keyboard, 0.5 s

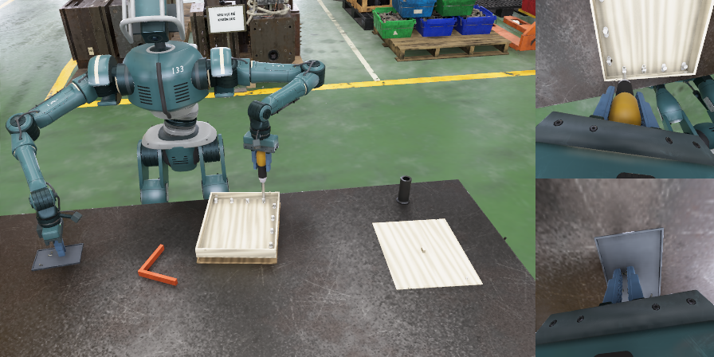R -722 1020 1164, 0 100 -1, 29 -1 -96, 11. L -57 865 1394, -1 100 -2, -94 0 35, 36. Base. Camera 1035, -2 55 84, 100 4 0

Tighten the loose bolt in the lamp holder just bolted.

R> r8 e3 z15 L> x36
